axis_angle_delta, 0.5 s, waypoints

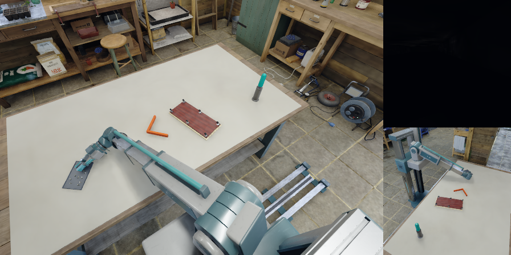R 680 390 19, -17 92 -34, -98 -18 0, 6. Base. Camera 18 130 902, 51 -33 -79, -54 -84 0

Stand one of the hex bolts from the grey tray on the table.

position: 0.0 0.0 2.0; gripper: 0.0
